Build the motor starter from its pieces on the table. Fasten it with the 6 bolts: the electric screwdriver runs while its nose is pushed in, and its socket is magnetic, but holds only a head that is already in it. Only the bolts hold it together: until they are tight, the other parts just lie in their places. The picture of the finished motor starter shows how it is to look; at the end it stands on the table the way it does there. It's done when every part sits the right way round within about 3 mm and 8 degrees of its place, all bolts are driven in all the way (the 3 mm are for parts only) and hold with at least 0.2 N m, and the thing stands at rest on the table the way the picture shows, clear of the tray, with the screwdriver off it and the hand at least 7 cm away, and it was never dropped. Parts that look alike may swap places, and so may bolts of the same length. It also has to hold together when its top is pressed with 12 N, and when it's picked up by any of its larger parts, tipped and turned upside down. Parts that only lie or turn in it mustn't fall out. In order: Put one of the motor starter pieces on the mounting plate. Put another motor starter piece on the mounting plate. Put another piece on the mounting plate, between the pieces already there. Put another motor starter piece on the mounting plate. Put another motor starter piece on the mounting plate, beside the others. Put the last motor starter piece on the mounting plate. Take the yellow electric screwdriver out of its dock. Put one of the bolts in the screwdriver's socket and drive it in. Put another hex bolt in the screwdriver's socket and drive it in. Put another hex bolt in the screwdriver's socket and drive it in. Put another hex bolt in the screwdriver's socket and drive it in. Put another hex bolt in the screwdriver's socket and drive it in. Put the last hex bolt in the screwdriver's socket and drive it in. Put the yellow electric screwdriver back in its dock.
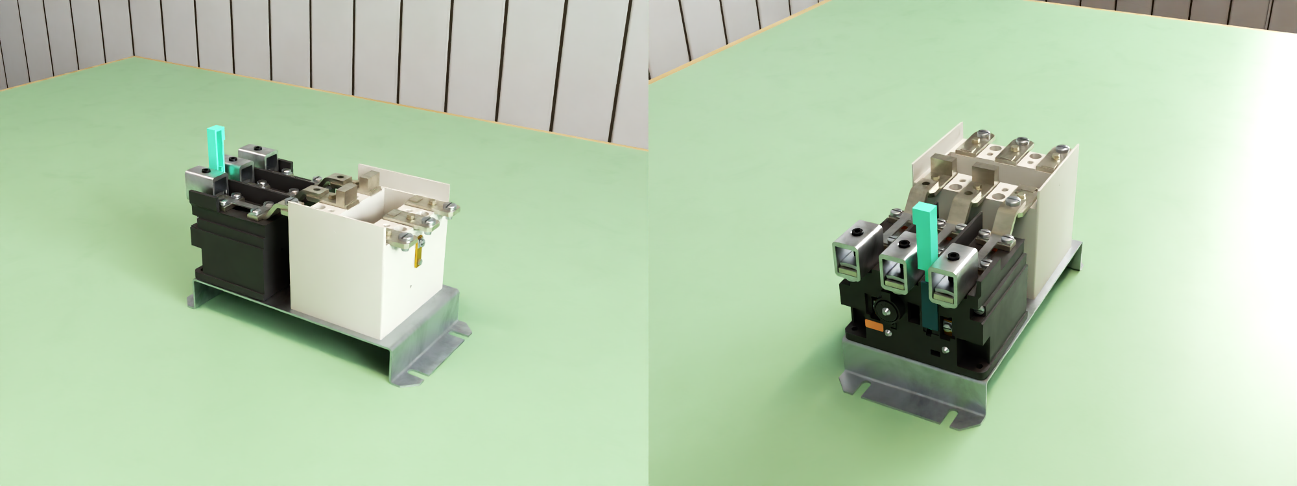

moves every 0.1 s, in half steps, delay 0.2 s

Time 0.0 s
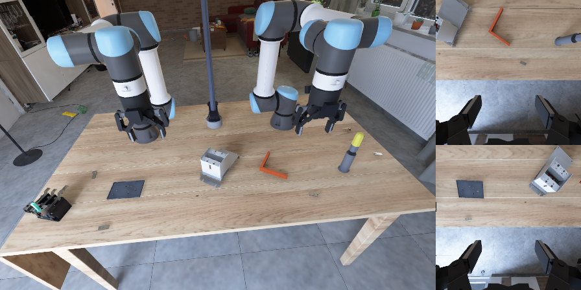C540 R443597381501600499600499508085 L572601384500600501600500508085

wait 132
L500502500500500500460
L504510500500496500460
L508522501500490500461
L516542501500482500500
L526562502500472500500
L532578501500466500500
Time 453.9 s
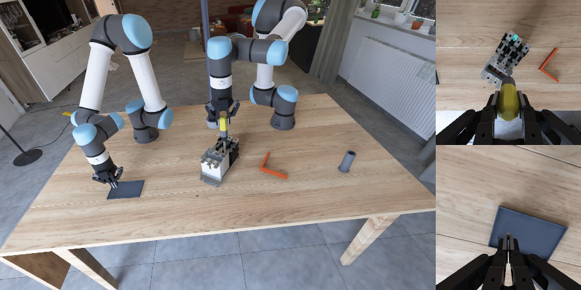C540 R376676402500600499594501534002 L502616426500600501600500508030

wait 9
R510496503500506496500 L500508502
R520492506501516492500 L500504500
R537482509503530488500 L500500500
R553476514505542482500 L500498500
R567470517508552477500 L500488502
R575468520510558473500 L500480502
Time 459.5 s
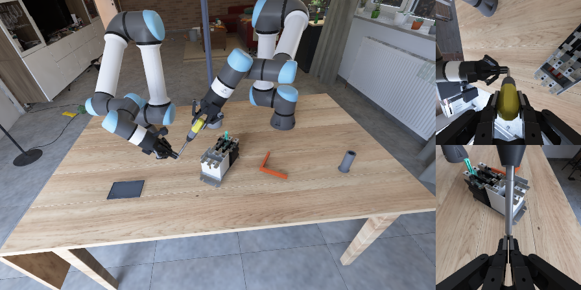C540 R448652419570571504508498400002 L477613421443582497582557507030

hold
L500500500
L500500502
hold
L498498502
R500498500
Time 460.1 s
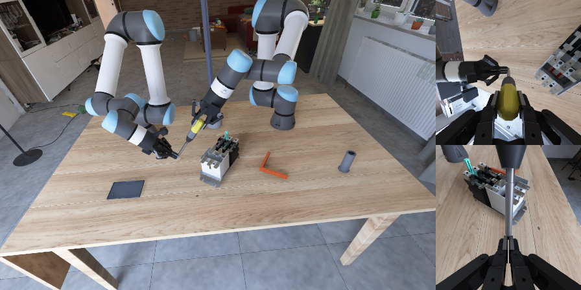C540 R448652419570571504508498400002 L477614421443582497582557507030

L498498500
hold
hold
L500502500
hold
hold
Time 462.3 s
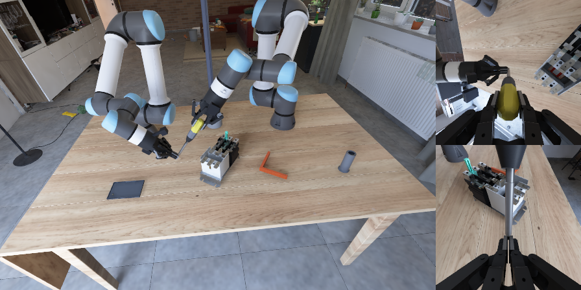C540 R448652419570571504508498400002 L477614421443582497582557504030

L500500500484524501500
L500500500492512499500
hold
hold
hold
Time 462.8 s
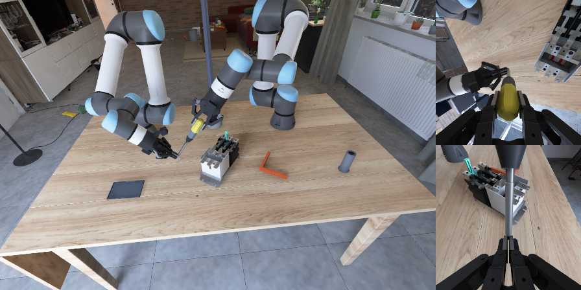C540 R448652419570571504508498400002 L477614421443582497580555478030

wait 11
L498500500498502502500
L498500500492514501500
L500500500482526501500
L500500500478530500500
L500500500480528500500
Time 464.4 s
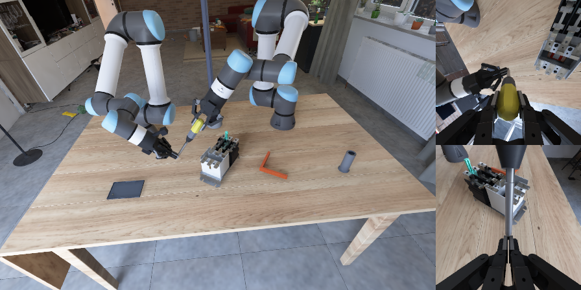C540 R447652419570571504508498400002 L477614421443582497579554470030

L498500500488518499500
hold
hold
L500500500
hold
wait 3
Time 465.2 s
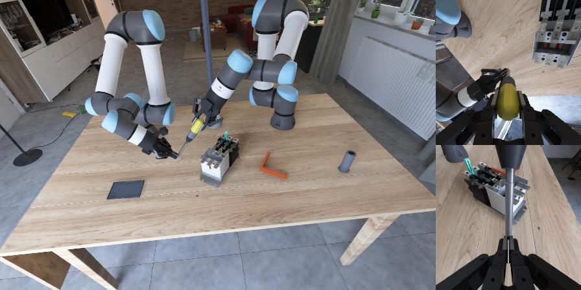C540 R448652419570571504508498400002 L477614421443582497572549451030

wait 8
L500500500496506502500
L500498500488520501500
L500498500480530500500
L500498500478532500500
L500498500482526501500
hold
hold
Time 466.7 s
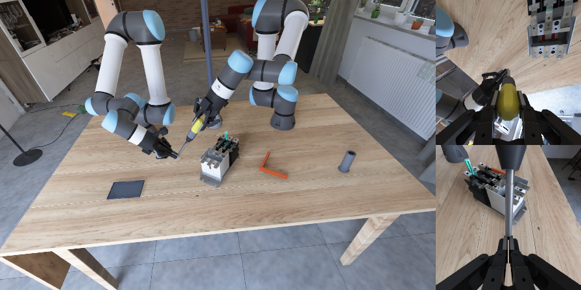C540 R448652419571571504508498400002 L477614421442582497562541433030

hold
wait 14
L500498500498504502500
L500498500492514501500
L498500498484526501500
L498500500478530500500
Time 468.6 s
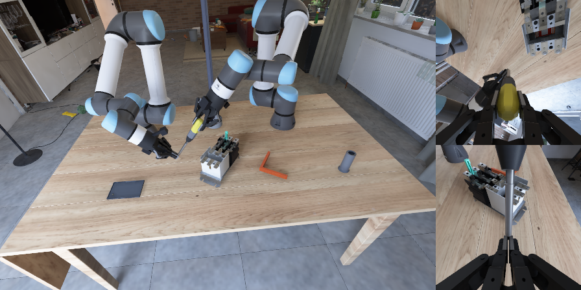C540 R448652419571571504508498400002 L477614421443582497558538428030

L500500500480530502500
L502498500488518501500
L500498500496506502500
hold
hold
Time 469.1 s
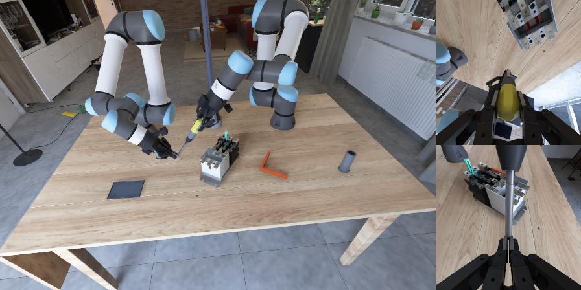C540 R448652419570571504508498400002 L477614421443582498539525412030

hold
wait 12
R502502500500500500514
R502502500500500500505
hold
hold
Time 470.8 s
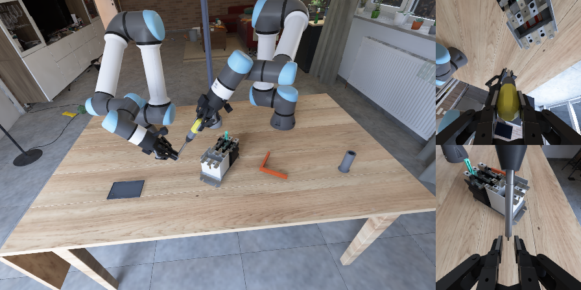C540 R448652419570571504508498400020 L477614421442582497539525411030

hold
L504496500
L506492500
L508486501
L510484501
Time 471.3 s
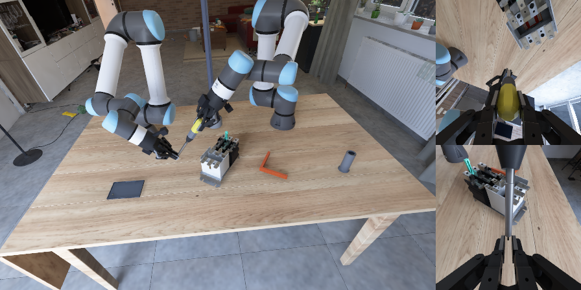C540 R448652419570571504508498400011 L478614421442582497539525411030

L510482501
L510486501
L506490500
L504494500
hold
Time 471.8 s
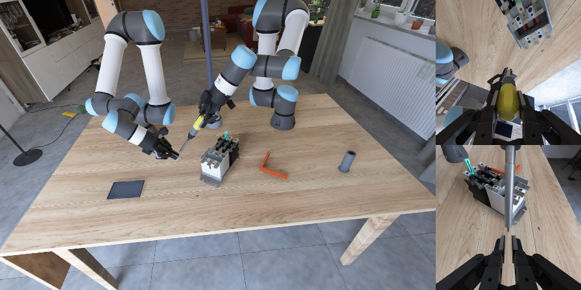C540 R448652419571571504508498400011 L480610421442582497539525411030

hold
hold
hold
hold
hold
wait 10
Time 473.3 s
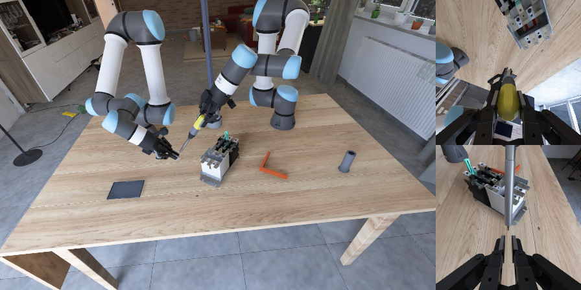C540 R448652419570571504508498400011 L480610421442582497539525411030

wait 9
L500496500502498500500
L504494502506492496500
L508492505511484491500
L511486507517472483500
L515482509524460478500
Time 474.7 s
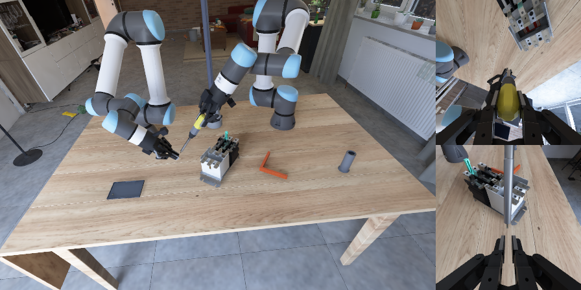C540 R448652419570571504508498400011 L481609422444583498543527414030

L519482512526452474500
L523484514526448472500
L527488516524444470500
L527490516521442470500
L527492518517442469500
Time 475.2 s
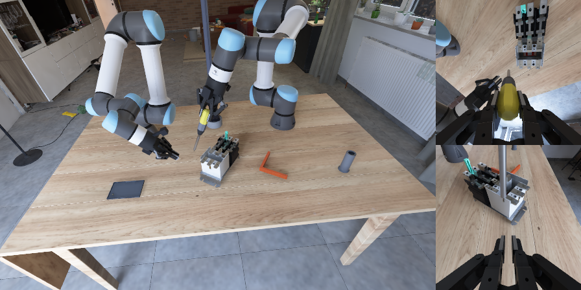C540 R448652419570571504508498400011 L486606425466594499579528446030

L527496518515442469500
L525502516510448473500
L521506512506456476500
L515514509503470484500
L507522507503482490500
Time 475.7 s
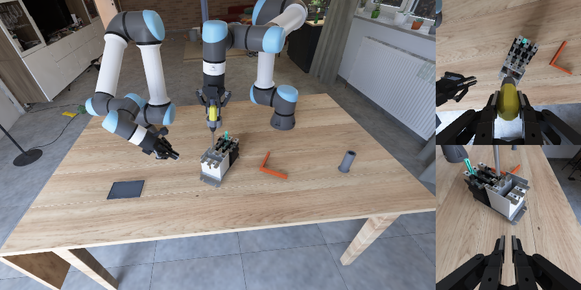C540 R448652419570571504508498400011 L493605429493600500600507496030

L504520502
L500514500500498498500
hold
L500500500
hold
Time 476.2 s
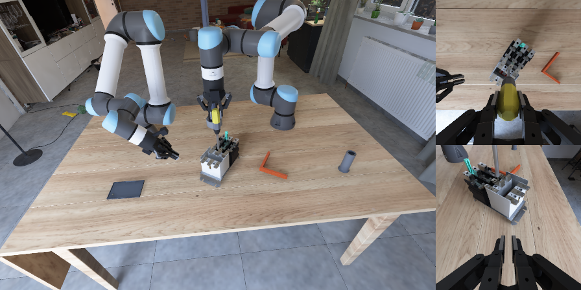C540 R448652419570571504508498400011 L495610430500600501600500508030

hold
hold
hold
hold
hold
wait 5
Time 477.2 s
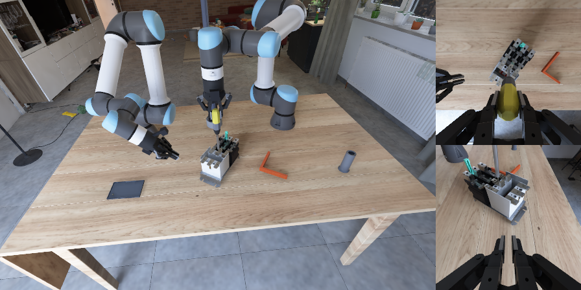C540 R448652419570571504508498400011 L495609430500600501600500508030

hold
hold
hold
hold
hold
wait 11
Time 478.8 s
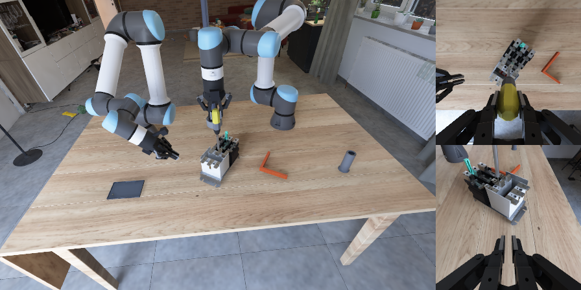C540 R448652419570571504508498400011 L495609430500600501600500508030

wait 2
L500500500
L500504500
L500506500
L498508500
L500506500
hold
L500500500
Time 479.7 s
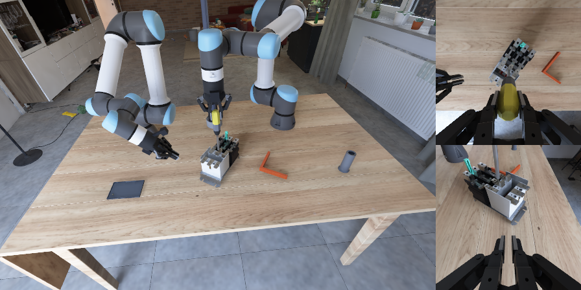C540 R448652419570571504508498400011 L495611430500600501600500508030

hold
L500502500
hold
L500500500
hold
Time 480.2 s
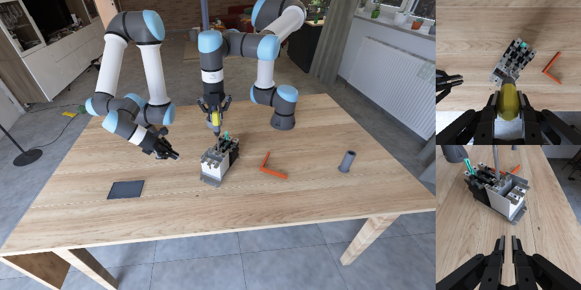C540 R448652419570571504508498400011 L495612430500600501600500508030

L500500500
L500502500
hold
hold
hold
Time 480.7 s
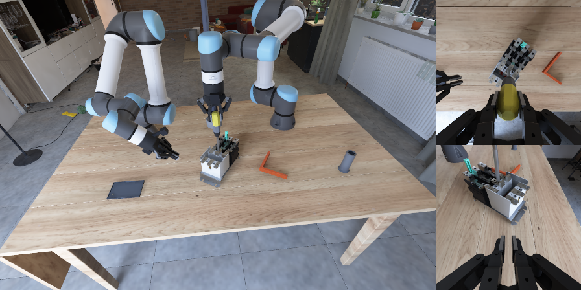C540 R448652419570571504508498400011 L495613430500600501600500508030

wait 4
L500502500
L500508500
L500510500
L500510500
L500510500
hold
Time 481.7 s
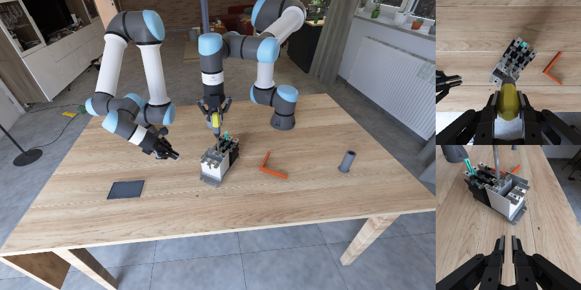C540 R448652419570571504508498400011 L495614430500600501600500508030

hold
hold
hold
hold
hold
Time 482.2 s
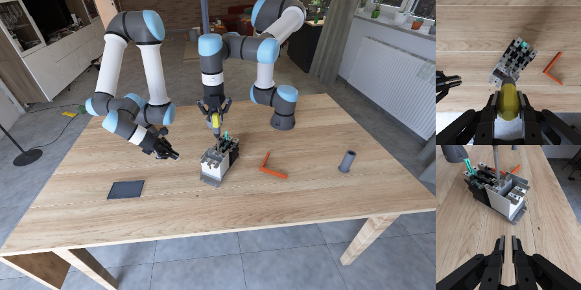C540 R448652419570571504508498400011 L495614430500600501600500508030

L500508500
L500510500
hold
hold
R496500500502500500504
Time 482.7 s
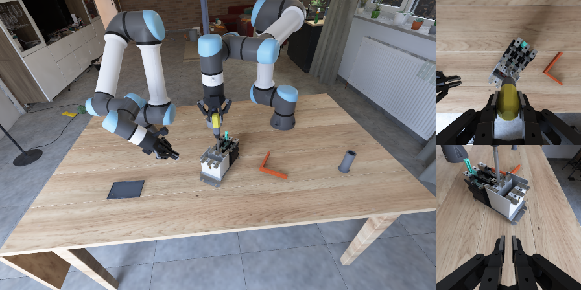C540 R448652419570571504508498400011 L495615430500600501600500508030

R486504495504504502500 L500508502
R473508490504510506500
R453514484507520513497 L500510500
R434518479509528517500
R416522473511534519500
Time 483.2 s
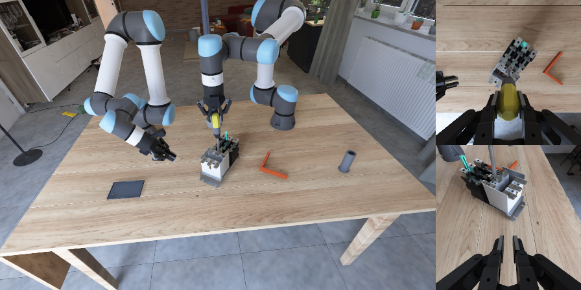C540 R443653417568573502502501400015 L494615430500600501600500508030

R406526468511538519500
R406526466509540519500
R406526468509542519500
R406524468507542519500 L500510502
R404524468505544518500
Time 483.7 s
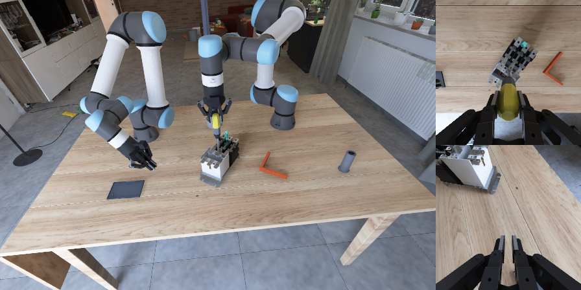C540 R420659410555583489468508406012 L494615430500600501600500508030

R404524468503544516500
R402524466501546514500
R404524466499546512500
R404528468497544512500 L500508500
R414530471497540510500
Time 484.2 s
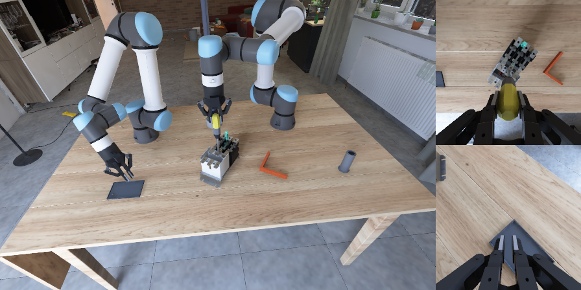C540 R394666401536589473432506427012 L494615430500600501600500508030

R428532476495536508500 L500510500
R447534482496526506500
R467534489498516504500
R484528495498508502500
R496518498498504502500
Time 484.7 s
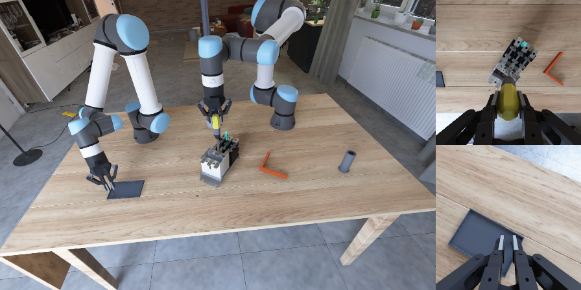C540 R375674395521590463413500450012 L495616430500600501600500508030

R500510500
hold
hold
R500500500
hold
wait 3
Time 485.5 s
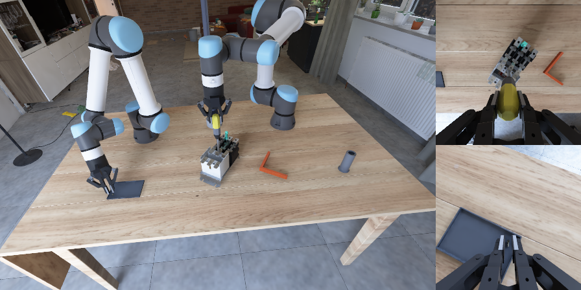C540 R374677395520590461412499453012 L494616430500600501600500508030

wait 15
R500504498
R500510498500498500500
R500516500500496500500
R500518500
R502516498500498500500
R502512500
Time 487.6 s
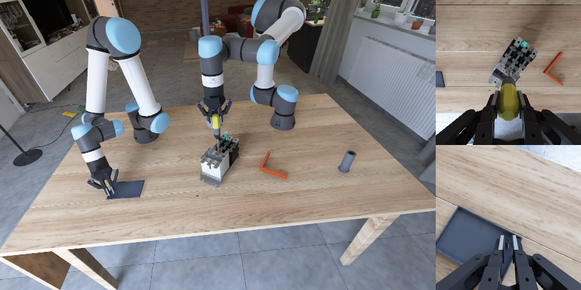C540 R374680395520590462413499451012 L494616430500600501600500508030

R500508500
R500508500
hold
R500502500500500500494
L500510500
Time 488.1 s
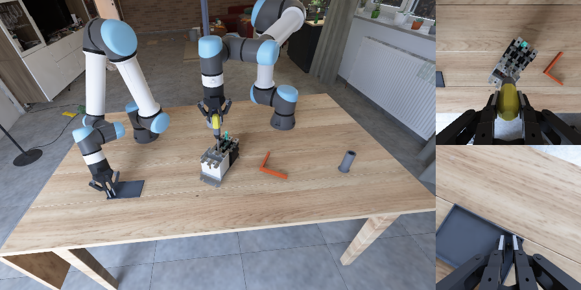C540 R374682395521590462413499451012 L494616430500600501600500508030

hold
hold
R500500500500500500497
R500496500500500500504
R500492500
R506488502
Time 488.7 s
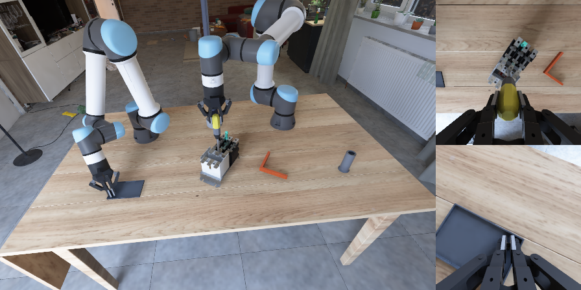C540 R374682395521590462413499451006 L494616430500600501600500508030

R516488503
R518494503
R516506503
R510512503
R504510500500500500515
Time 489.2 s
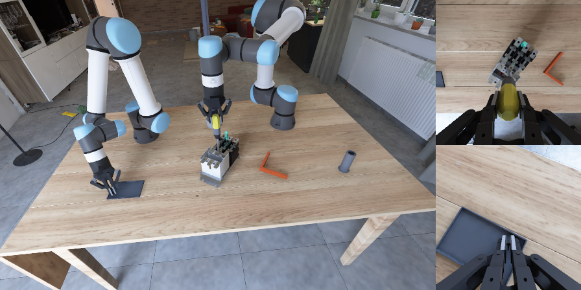C540 R376680395520590462413499451006 L494616430500600501600500508030

R500504500500500500506
R498502500
R498496500
R500492500502500500500
R498486504511500507500
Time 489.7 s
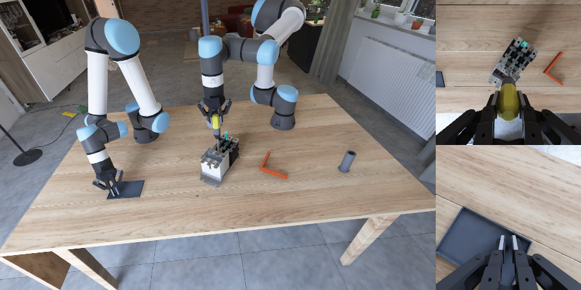C540 R378682395520590462413499451013 L494616430500600501600500508030

R495484508523500514500
R495486510534500521500
R493492513544500526500
R495494514538500523500
R495496510529500516500
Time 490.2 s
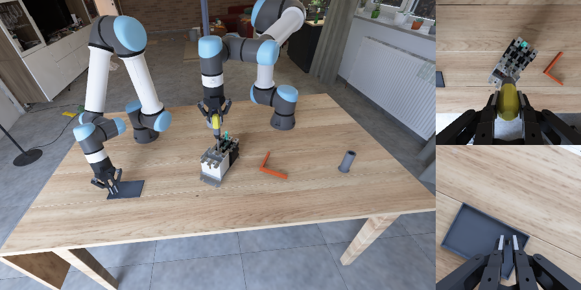C540 R377679397512596477413499451012 L494616430500600501600500508030

R498498506517500509500
hold
hold
hold
hold
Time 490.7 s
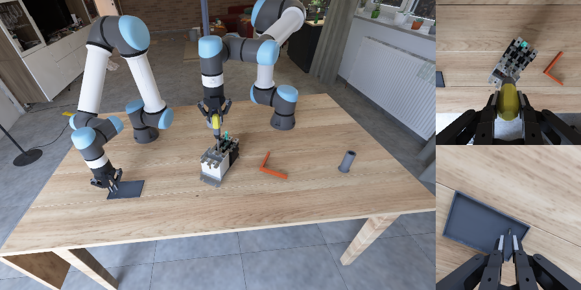C540 R376678399500600498413499451012 L494616430500600501600500508030

hold
R500500500
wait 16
R500502500500502500500
R500506500500506500500
R498512502500512500500
R496518502500516500500
R496520502500514500500
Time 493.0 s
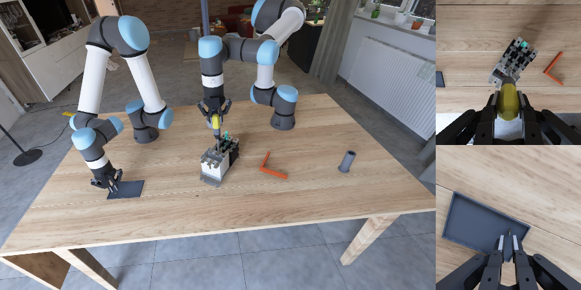C540 R376679399500600498411499454012 L494616430500600501600500508030

R498516500500508500500
R500510500
R500506500
R500504500
hold
